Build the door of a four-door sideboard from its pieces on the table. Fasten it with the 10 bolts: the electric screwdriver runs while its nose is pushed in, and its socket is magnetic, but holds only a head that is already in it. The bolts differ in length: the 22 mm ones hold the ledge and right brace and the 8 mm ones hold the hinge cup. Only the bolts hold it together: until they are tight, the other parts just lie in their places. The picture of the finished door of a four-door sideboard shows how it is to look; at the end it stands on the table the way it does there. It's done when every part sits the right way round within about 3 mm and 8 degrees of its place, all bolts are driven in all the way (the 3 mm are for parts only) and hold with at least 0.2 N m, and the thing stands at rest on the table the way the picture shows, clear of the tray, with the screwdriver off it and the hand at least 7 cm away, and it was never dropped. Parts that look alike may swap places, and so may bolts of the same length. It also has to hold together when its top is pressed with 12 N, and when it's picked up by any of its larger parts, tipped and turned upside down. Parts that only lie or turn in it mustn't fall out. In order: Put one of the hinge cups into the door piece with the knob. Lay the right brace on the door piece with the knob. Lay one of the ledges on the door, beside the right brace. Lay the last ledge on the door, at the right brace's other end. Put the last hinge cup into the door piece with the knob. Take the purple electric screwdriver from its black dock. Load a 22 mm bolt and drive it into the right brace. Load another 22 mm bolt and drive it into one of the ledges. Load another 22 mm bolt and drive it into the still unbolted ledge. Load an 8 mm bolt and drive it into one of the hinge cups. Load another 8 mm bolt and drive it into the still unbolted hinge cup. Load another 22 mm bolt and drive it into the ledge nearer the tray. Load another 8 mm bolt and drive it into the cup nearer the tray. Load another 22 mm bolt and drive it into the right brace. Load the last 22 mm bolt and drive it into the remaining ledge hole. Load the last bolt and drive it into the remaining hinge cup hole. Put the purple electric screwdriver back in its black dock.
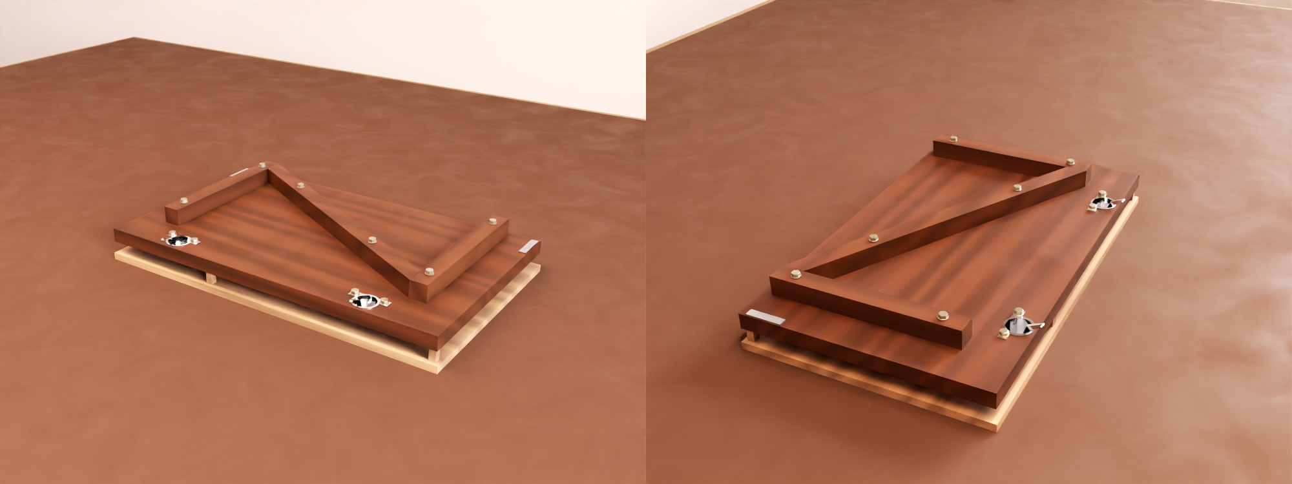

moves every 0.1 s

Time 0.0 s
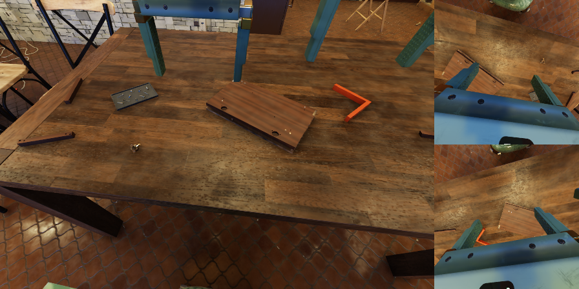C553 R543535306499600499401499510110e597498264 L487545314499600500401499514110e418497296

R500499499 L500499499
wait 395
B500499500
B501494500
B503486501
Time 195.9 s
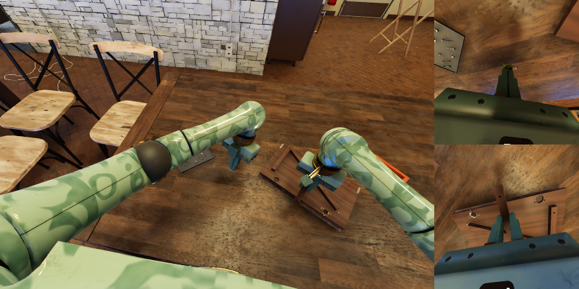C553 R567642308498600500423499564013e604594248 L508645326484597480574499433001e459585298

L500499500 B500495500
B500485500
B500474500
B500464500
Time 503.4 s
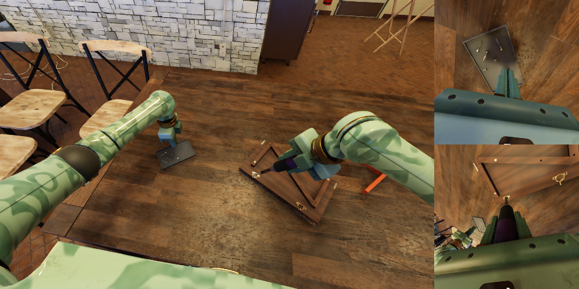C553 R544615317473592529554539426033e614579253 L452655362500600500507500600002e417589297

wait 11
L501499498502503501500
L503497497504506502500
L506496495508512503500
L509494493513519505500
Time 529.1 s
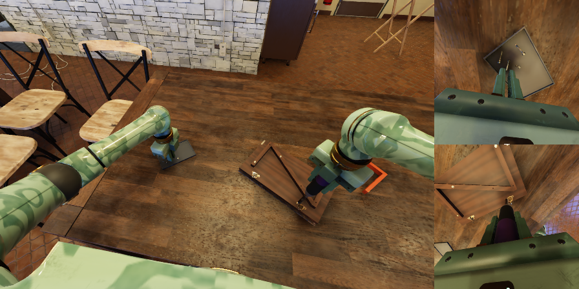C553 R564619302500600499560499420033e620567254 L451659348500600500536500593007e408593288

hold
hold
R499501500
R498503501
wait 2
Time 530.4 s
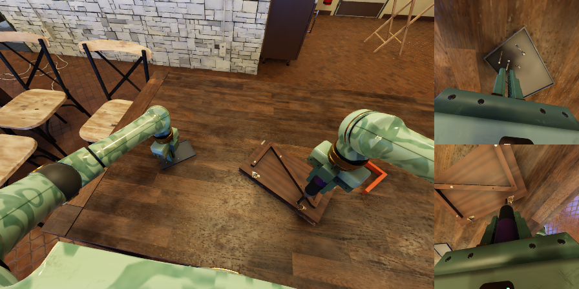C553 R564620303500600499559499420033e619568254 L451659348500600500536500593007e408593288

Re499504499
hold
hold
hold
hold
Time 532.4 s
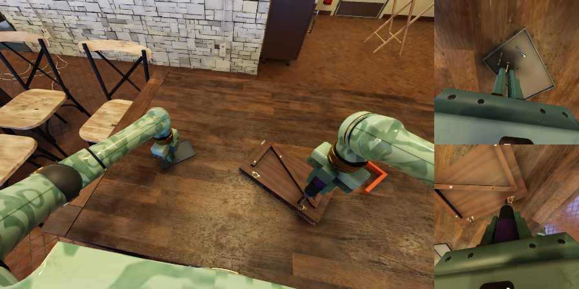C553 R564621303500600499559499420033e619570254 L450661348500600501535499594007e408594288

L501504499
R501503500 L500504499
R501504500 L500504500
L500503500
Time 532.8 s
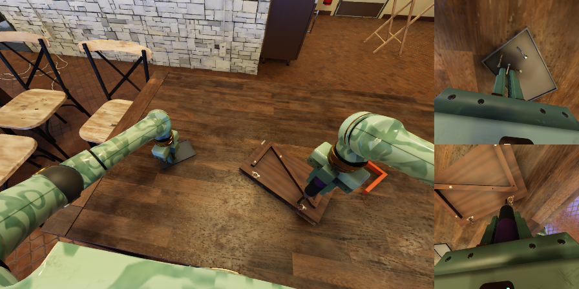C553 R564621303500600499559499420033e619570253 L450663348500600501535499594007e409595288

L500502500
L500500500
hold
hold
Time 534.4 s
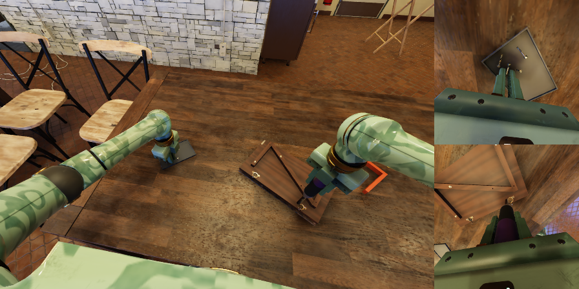C553 R564622303500600499560499420033e619570254 L450663348500600501535499594007e409595288

R501504500
hold
hold
hold
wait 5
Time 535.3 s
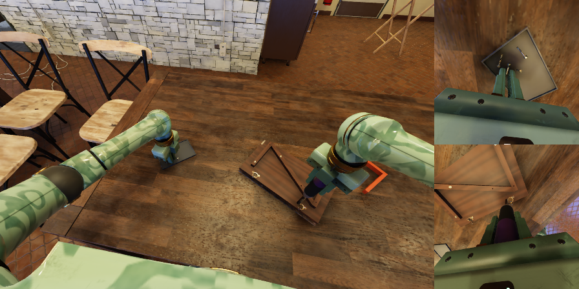C553 R564622303500600499560499420033e619570253 L450663348500600501535499594007e409595288

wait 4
L500500500500500500493
hold
L501500500
L501497500
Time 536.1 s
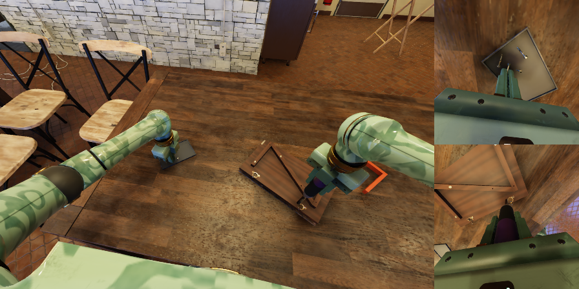C553 R564622303500600499560499420033e619570253 L450663348500600501535499594002e409595288

L500493500
L500487499
L501483499
L500484499
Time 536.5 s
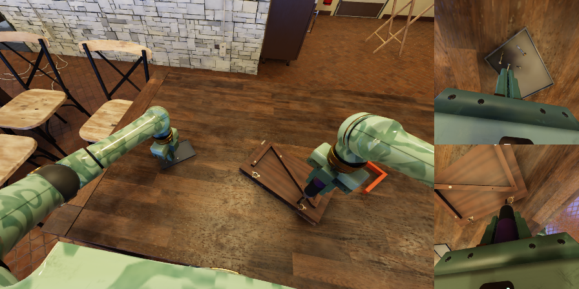C553 R564622303500600499560499420033e619570253 L451658347500600501535499594002e407593288

L500488499
L500493500
L500497500
L500499500
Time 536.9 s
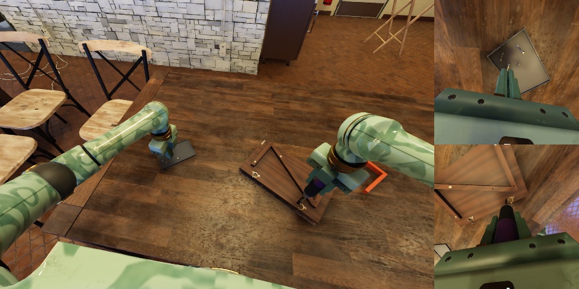C553 R564622303500600499560499420033e619570253 L450654347500600501535499594002e405592289

hold
hold
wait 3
R500503500
R500499499
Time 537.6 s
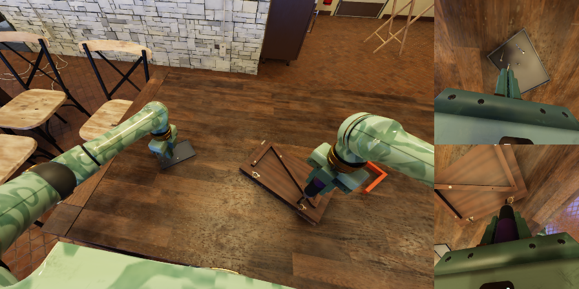C553 R564622303500600499559499420033e619570253 L450654347500600501535499594002e405592288

R499496500500500498500
R494498502498500495500
R489500506495500492500
R484501508494500490500
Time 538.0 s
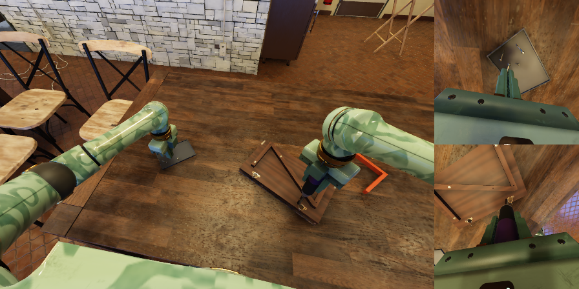C553 R561621304510599493559488420033e615569260 L450654347500600501535499594002e405592288

R482502508494500489500
R482503508495500489500
R484503507495500490500
R486503506496500492500
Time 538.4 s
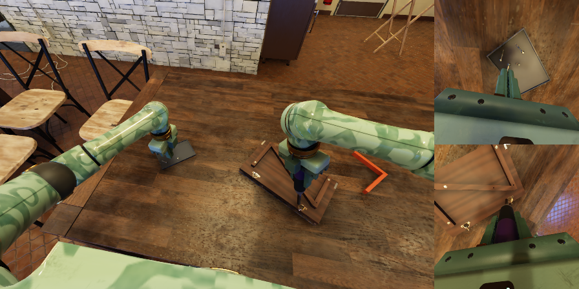C553 R554622307530594483554469422033e602565276 L450654347500600501535499594002e405592288

R488501505497500493500
R491495504498500496500
R494488503499500498500
R498482501499500498500
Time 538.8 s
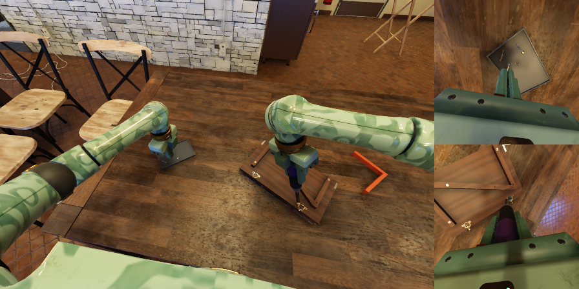C553 R551620309536591480552463423032e595561283 L450654347500600501535499594002e405592288

R499480500
R500485500
R500490500
hold
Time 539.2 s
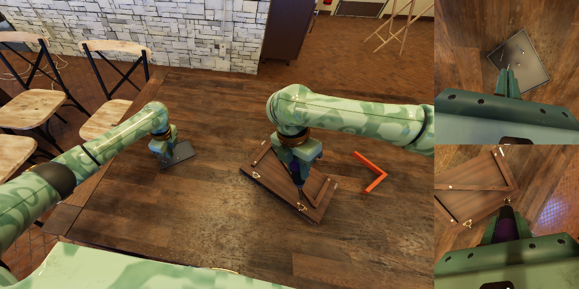C553 R551615309536591480552462423033e595555284 L450654347500600501535499594002e405592288

hold
hold
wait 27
L500499500500499500500
R495498502502499503500 L501499500500496499500
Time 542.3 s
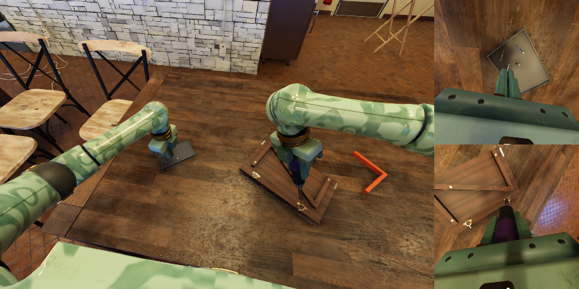C553 R551615309536591480552462423033e595555284 L450654347500600501534499594002e405592288

R487497506504498506500 L503499500500493498500
R475497513509497512500e498519496 L507499500500486495500
R463496520513496517500 L510498500499478492500
R457495525516496521500 L512498501499473490500
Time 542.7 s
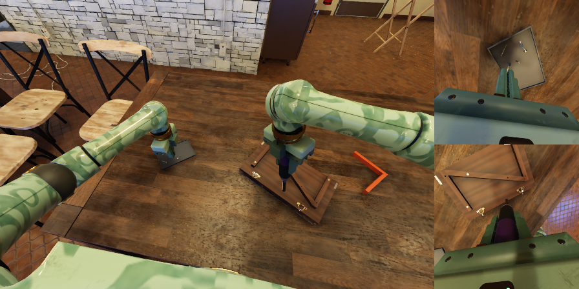C553 R541614315521598492560481422033e594562283 L453654348507600501514498599002e405593288

R453493528519495523500 L514497502498470489500
R452491529520495524500e487541487 L514497502497470489500
R452489528520495524490 L514496501496470489500
R454489526519495523490 L514496501494470489500
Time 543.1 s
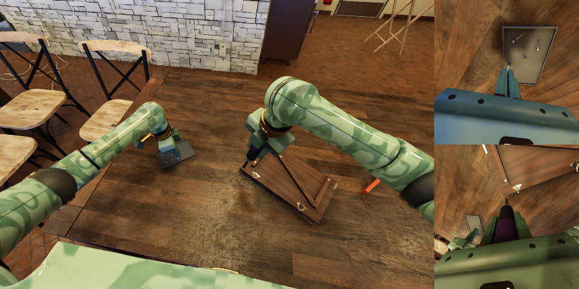C553 R520610327485597520565525428033e588579278 L459653349522598503469504595002e405595285

R456489524519495521490 L514497502493470488500
R466490519515496516500 L513498502492470488500
R477492513510498511500 L513497501491471488500
R489494506506499506500 L514496501490472488500
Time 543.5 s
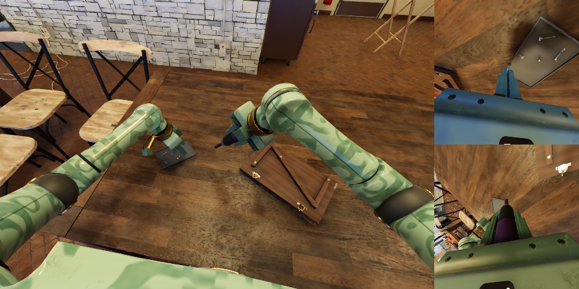C553 R505607336462584537559554439033e582588275 L464652351537593505433523570002e406597283

R496497501 L514496502489472487500
L515496502488472487500e506509494
R500498499 L514496501487473487500
L514497501485474487500
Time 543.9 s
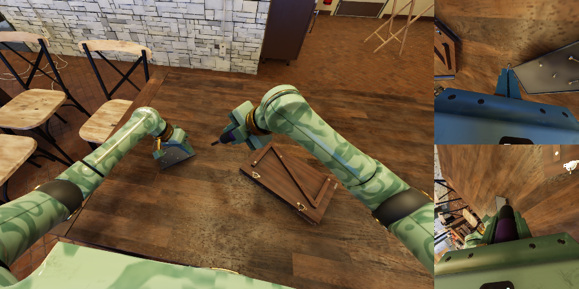C553 R504606336460583539558556441033e582589274 L470650352551585507418547532002e408600281

L514496502484474487500
L513496501483475487500
L513496500483476487500
L513496501482477487500
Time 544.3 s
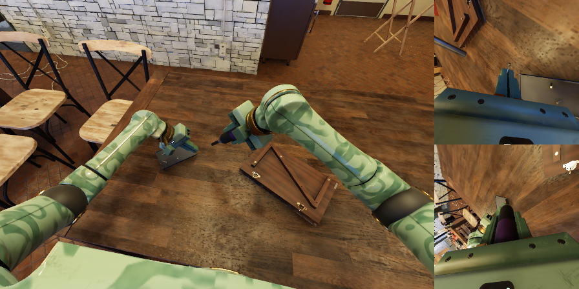C553 R504606336460583539558556441033e582589274 L475649352564576508425565486002e410602279

L513496502480477486500
L513495502479478486500
L513495501479480487500
L513495502479481486500
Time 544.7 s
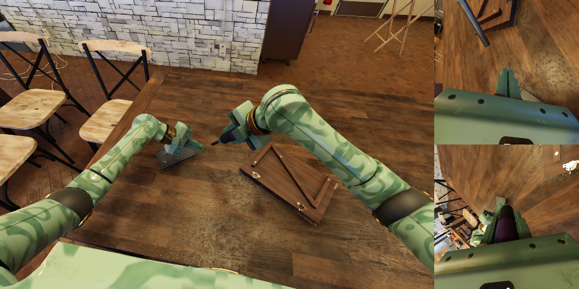C553 R504606336460583539558556441033e582589274 L481648352576565509450566444002e413604278

L513495502478481486500
L513495501478483487500
L511495501479485488500
L508497501484489490500
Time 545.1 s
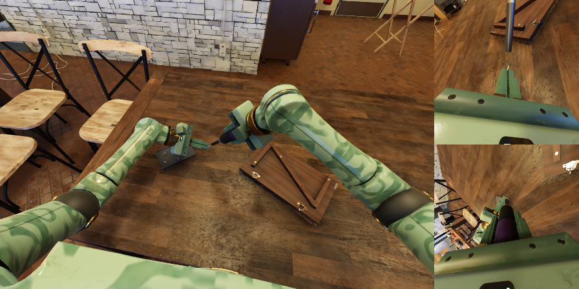C553 R504606336460583539558556441033e582589274 L487646352585552511481549415002e416605278

L505498500490493494500
L503498500495496497500
hold
hold
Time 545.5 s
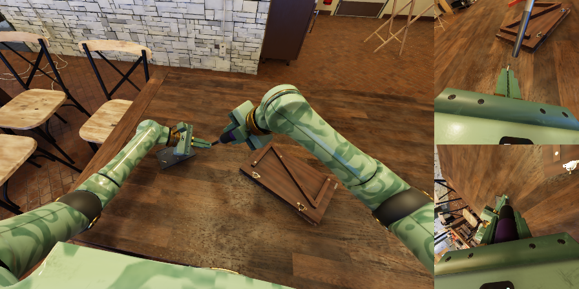C553 R504606336460583539558556441033e582589274 L489645352587548512490542410002e417605278

hold
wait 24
L500498497500499500500
L500495495501498499500
L500493494501498499500e498505490
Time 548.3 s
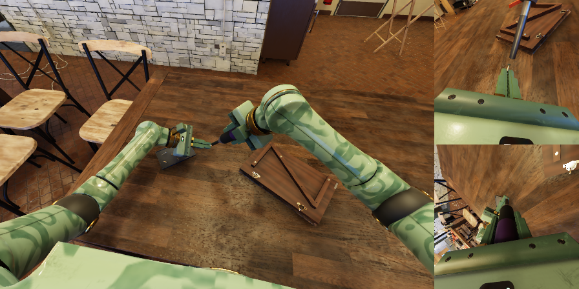C553 R504606336460583539558556441033e582589274 L489644351587547514492543410002e416606276

L500491495501498499500
L501493496
L501495498
L502497498
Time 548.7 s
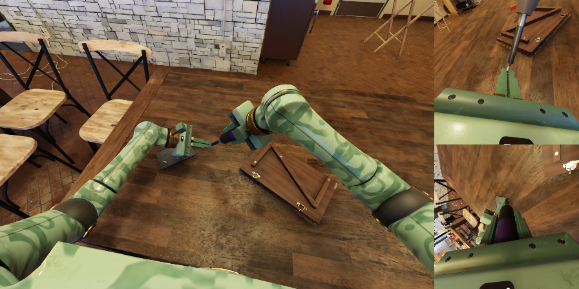C553 R504606336460583539558556441033e582589274 L489642350587547516493543410002e415607273

hold
L501497498499502500500
L501497498498504501500
L501497499498504502500
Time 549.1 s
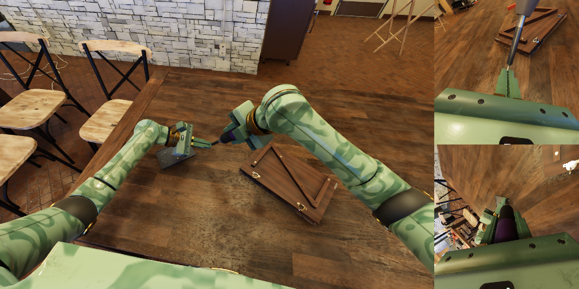C553 R505606336460583539558556441033e582589274 L489641350587548512489541410002e415606275

L502497499499503501500
L502497498501499499500
L502497498503495497500
L501497499504493495500
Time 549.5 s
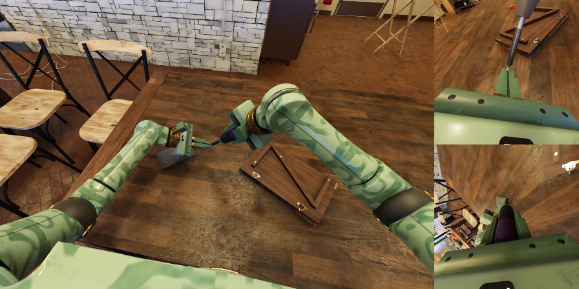C553 R505606336460583539558556441033e582588274 L490641349587547516493543410002e415607274

R499500499501500501490 L500498499504493496500
R499500499501500501490 L500498500501498498500
R499500500500500500490 L500499500498504501500
R499500500500500500490
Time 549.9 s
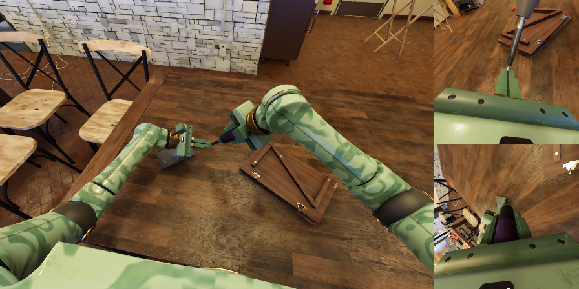C553 R504606336460583539558556441033e582589274 L490641350587546517494544410002e415608272

hold
L500498499500501500500
hold
L500499500500500500500
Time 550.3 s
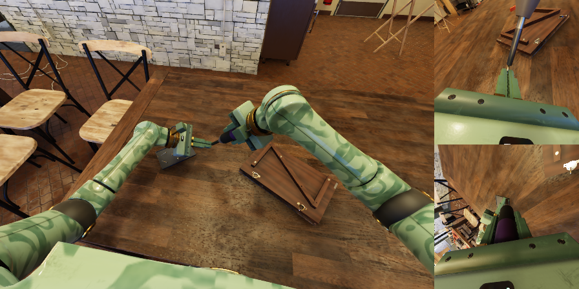C553 R505606336460582540558557441033e582589274 L490641350587546516493543410002e415607273

hold
hold
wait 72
L501499499500500500518
hold
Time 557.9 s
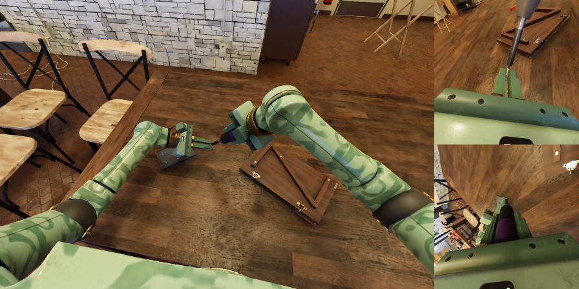C553 R504606336460583539558556441033e582589274 L490641350587547516493543410019e415607273

R499498499
hold
L499500499
R502496499 L497499499
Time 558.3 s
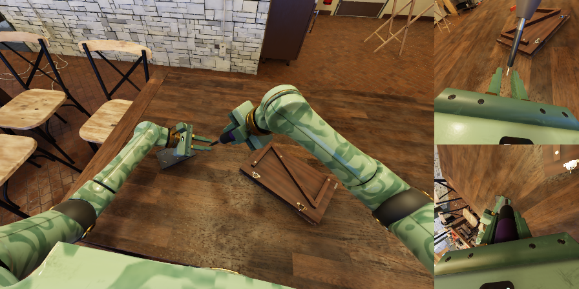C553 R504606336460583539558556441033e582589274 L490641350587547516493543410020e415607273

R504493499500500500500 L493497498501500500490
R510486501498501498500 L489494497503502501500
R517481505495502496500 L485493497507504503500
R525479512492502494500 L485495498513508506500
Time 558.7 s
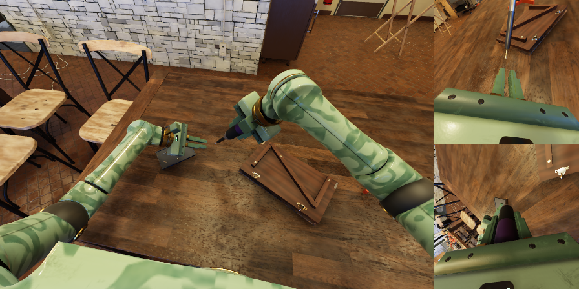C553 R510600337464587535560550437033e584584277 L484639349586548516488550414009e411607272

R531480518490503492500 L487498499519512509500
R536485522490503491500e503471516 L489499500523515511500
R539492523490503491490 L490499501524517512500
R539498524490504491490 L490500501524518512500
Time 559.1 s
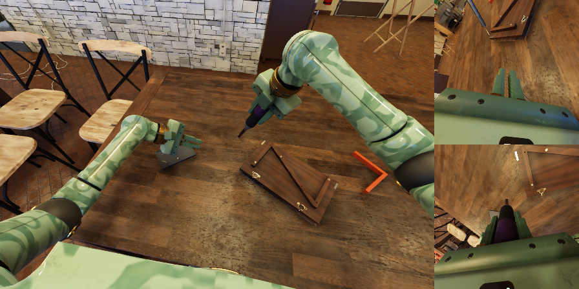C553 R525596347477595521562531428033e586571284 L479638350581557515461571441009e408605273

R539502525490504491490 L490500501524519512500
R537508523490503491500 L490500500524520512500
R535514521491503490500 L490500500523520512500
R532519519492504490500 L490500501522520512500
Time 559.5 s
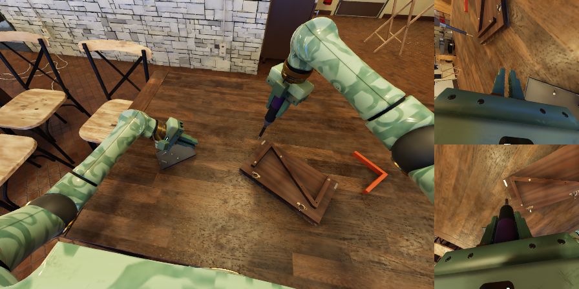C553 R541601357492599507562511422033e582563289 L475638351574566513436575483009e406603275

R528521517492503491500 L489500501522521512500
R520517513494502494500 L489500500521522511500e499497503
R512510508497501496500 L489500500520523511500
R506505503 L490500499520524511500
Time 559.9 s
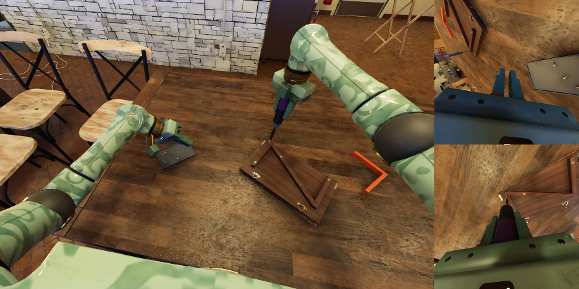C553 R549608362500600499560499420033e573560292 L470638352566574512427561529009e405601276

L490500500520524511500
R500499499 L490501500519524511500
R500498499500500499500 L491502500518525511500
L491505500518526511500
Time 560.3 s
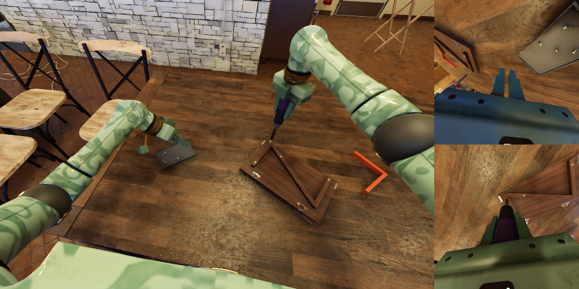C553 R549608362501600499560499420033e573560292 L467639352558581511438535570009e403599278

L492507500517527511500
L492508500516527511500
L493508500516528510500
L492507500515529510500
